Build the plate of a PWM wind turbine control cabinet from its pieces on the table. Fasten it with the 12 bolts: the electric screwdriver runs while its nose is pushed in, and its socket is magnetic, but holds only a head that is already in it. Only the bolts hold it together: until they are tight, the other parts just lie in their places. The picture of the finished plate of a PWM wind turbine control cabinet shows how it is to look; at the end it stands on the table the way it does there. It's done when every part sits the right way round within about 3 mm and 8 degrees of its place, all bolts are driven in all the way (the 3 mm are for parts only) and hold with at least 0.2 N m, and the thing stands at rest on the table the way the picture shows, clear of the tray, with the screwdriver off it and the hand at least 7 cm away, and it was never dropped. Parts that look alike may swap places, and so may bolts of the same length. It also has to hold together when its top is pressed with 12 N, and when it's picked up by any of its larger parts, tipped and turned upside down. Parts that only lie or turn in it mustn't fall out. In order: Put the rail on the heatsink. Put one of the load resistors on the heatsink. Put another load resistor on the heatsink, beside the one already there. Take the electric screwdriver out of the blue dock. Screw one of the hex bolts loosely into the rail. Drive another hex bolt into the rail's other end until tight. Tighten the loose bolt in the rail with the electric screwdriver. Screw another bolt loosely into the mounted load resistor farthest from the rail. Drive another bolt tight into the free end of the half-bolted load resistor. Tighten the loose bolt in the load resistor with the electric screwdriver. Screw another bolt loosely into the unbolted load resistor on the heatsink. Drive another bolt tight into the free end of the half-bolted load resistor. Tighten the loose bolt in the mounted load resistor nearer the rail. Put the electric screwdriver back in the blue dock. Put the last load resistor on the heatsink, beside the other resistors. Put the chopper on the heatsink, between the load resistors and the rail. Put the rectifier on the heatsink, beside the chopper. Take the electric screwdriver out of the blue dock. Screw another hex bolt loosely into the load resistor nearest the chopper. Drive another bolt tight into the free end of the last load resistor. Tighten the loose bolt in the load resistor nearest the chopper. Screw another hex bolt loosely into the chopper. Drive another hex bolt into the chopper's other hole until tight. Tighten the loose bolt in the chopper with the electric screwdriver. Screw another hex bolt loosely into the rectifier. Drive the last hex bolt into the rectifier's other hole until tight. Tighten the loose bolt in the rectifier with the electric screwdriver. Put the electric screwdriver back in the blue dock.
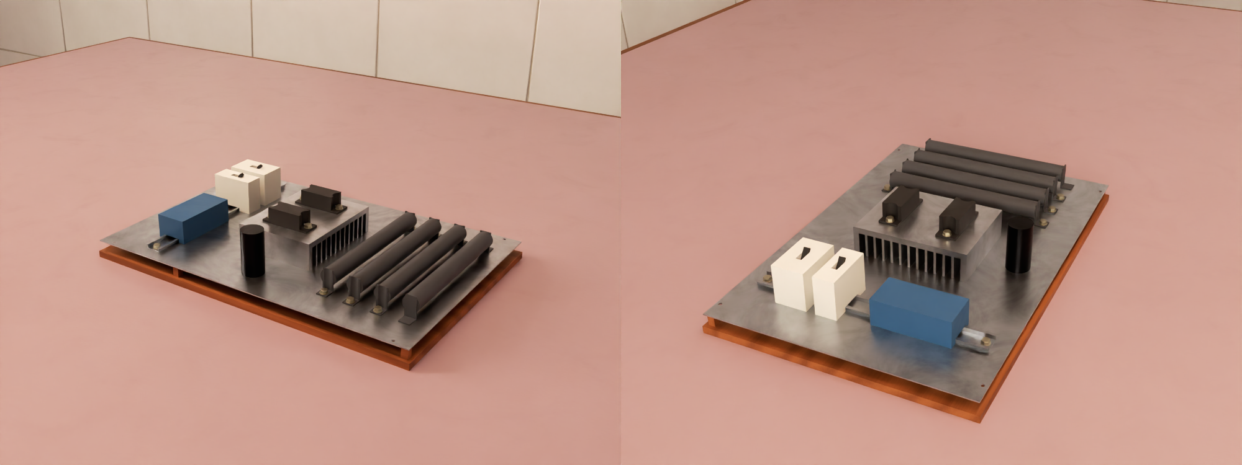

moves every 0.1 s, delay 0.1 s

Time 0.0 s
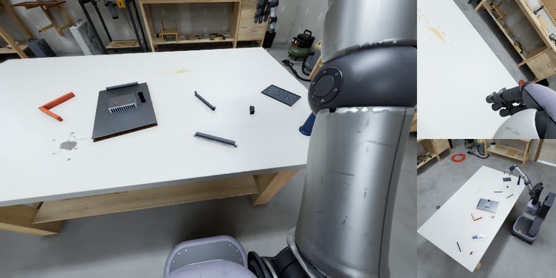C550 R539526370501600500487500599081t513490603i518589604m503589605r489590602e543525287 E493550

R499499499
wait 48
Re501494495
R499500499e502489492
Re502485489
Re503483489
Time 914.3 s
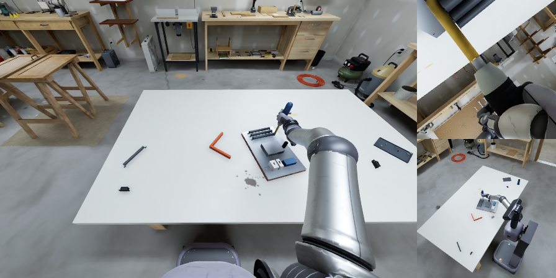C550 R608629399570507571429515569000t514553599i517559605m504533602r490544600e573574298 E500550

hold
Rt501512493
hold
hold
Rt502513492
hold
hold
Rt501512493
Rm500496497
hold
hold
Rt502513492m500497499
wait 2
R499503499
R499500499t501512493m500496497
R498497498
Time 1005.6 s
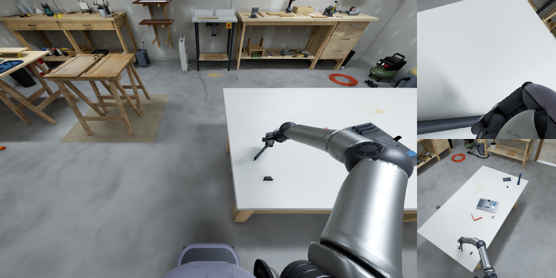C550 R579655366500598483500517598000t517537568i515540605m505536563r492533556e586568288 E500550

R500497504504474501500
R500497504504474501500
R500498504504474502500
R500498504504474502500
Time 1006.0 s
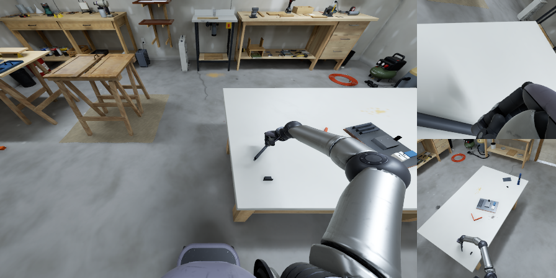C550 R579655367504599487472514595000t517537568i515540605m505536563r492533556e590574286 E500550

R500497504504474502500
R500497504504475501500
R499498504504476501500
R499498503504479501500
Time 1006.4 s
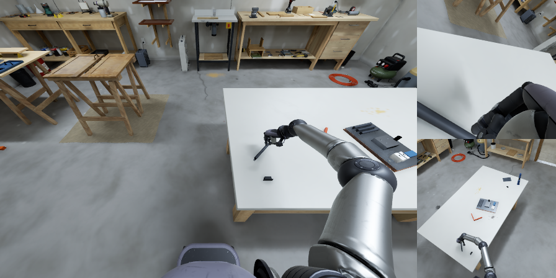C550 R580654369505600492447510584000t517537568i515540605m505536563r492533556e589580286 E500550

R499498503503483501500
R499498501502488501500
hold
hold
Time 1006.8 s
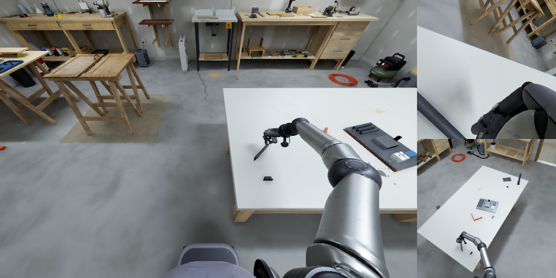C550 R580654370505600495433507574000t517537568i515540605m505536563r492533556e587584288 E500550

R499499500
hold
hold
hold
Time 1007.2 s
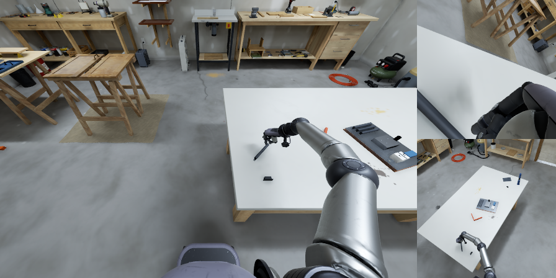C550 R580654370505600496431506573000t517537568i515540605m505536563r492533556e586585288 E500550

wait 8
Ri500501500
Rt500500509i499510503
Rt498490528i498524504
Rt496468536i498540501
Rt496457527i499538497
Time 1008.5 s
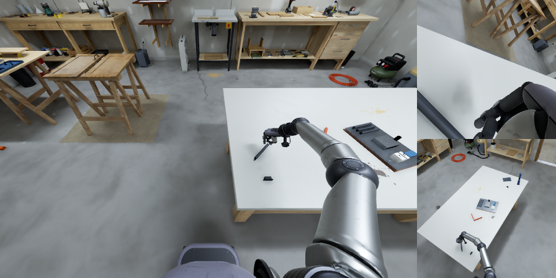C550 R580654370505600496432506573000t516534585i513555608m505536563r492533556e586585288 E500550

Rt497463511
Ri500513497
Rt499490498
Rt500495499
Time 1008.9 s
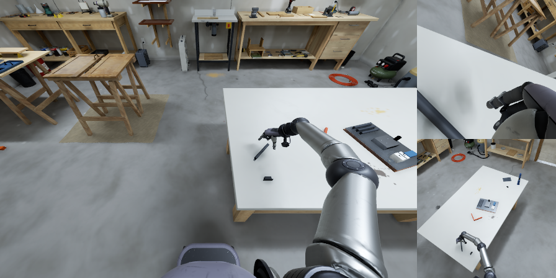C550 R580654370505600496432506573055t513493604i512586605m505536563r492533556e586585288 E500550

Rt500502500i500497500
R499499499t500512501i500487501
R498500498500499500500t500513501i500485501
R496505496t500513500i500486500
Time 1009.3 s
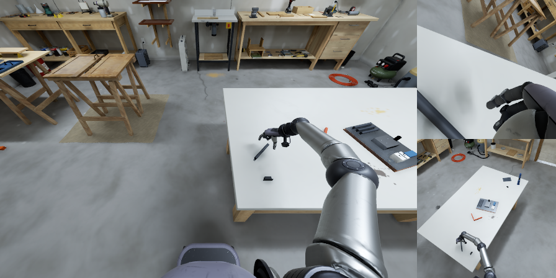C550 R580654370505600496432506573048t513498605i512580605m505536563r492533556e586585288 E500550

R494511493500498499500t500511500i500487500
R492516491500498499500t500512500i500487500
R491518490500497500500t500512500i500488500
R492518492t500510500i500495500
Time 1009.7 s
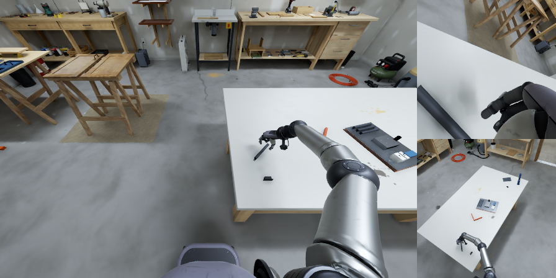C550 R578658368505600496430507571025t513512605i512563605m505536563r492533556e587585288 E500550

R494516494t500508500i500495500
R496513497t500501499i500495499m500500499r500500499
R498512499t500502499i501492499m500500497r500500497
R499510499t500503499i501493499
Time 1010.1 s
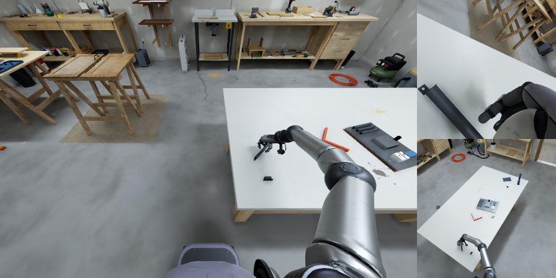C550 R576663367505600496429507570014t513520604i513556605m505536562r492533556e587588287 E500550

R499510499m500500497
R500507499m500500497r500500498
R499505499t500502500i500497500r500500498
Rt500500501i499505501m500500502r500500503
